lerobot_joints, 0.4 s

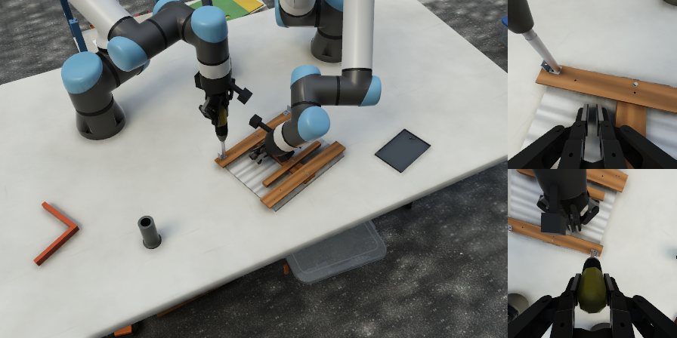R joints 24 -8 121 113 90 -11, 373 -134 196, 1 1 -100, 57 -82 -1, 33. L joints 27 31 101 110 60 51, 411 -44 32, -52 -31 -80, -50 86 0, 11. Camera 1210 -422 1073, -56 26 -78, 43 90 -1
{"right_j1.pos": 23.9, "right_j2.pos": -8.4, "right_j3.pos": 120.7, "right_j4.pos": 112.7, "right_j5.pos": 89.7, "right_j6.pos": -10.8, "right_grip.pos": 39, "left_j1.pos": 26.8, "left_j2.pos": 31.3, "left_j3.pos": 101.2, "left_j4.pos": 110.1, "left_j5.pos": 59.6, "left_j6.pos": 50.7, "left_grip.pos": 13}

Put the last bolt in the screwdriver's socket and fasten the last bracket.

{"right_j1.pos": 24.0, "right_j2.pos": -8.6, "right_j3.pos": 120.5, "right_j4.pos": 112.5, "right_j5.pos": 89.9, "right_j6.pos": -10.6, "right_grip.pos": 26, "left_j1.pos": 26.8, "left_j2.pos": 31.4, "left_j3.pos": 101.4, "left_j4.pos": 110.5, "left_j5.pos": 59.7, "left_j6.pos": 50.7, "left_grip.pos": 13}
